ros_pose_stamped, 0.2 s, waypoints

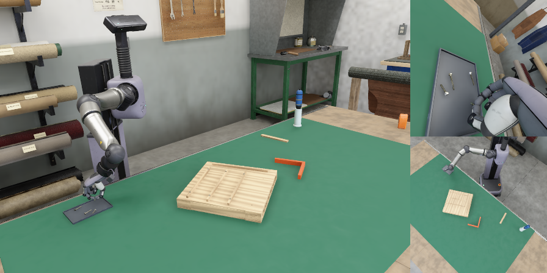R 112 -667 21, 0 0 -100, -99 -12 0, 0, tips 14 34 90, 16 45 91, 6 36 58, -8 35 52. Base. Camera 648 -1636 654, -11 92 -37, 99 10 -4
pose: {position: {x: 0.1117, y: -0.6666, z: 0.0207}, orientation: {x: -0.748, y: 0.664, z: 0.000, w: 0.003}}
gripper: {position: 0.0000}
thumb: {thumb_x: 0.0140, thumb_y: 0.0336, thumb_z: 0.0901}
index: {index_x: 0.0158, index_y: 0.0450, index_z: 0.0910}
middle: {middle_x: 0.0057, middle_y: 0.0362, middle_z: 0.0581}
ring: {ring_x: -0.0083, ring_y: 0.0349, ring_z: 0.0518}
base: {forward: 0.0000, left: 0.0000, turn_left: 0.000}

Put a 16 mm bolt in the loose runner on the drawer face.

pose: {position: {x: 0.1135, y: -0.6626, z: 0.0687}, orientation: {x: -0.747, y: 0.665, z: -0.001, w: 0.002}}
thumb: {thumb_x: 0.0139, thumb_y: 0.0347, thumb_z: 0.0898}
index: {index_x: 0.0158, index_y: 0.0441, index_z: 0.0896}
middle: {middle_x: 0.0056, middle_y: 0.0363, middle_z: 0.0575}
ring: {ring_x: -0.0083, ring_y: 0.0352, ring_z: 0.0510}
base: {forward: 0.0000, left: -0.0001, turn_left: 0.000}
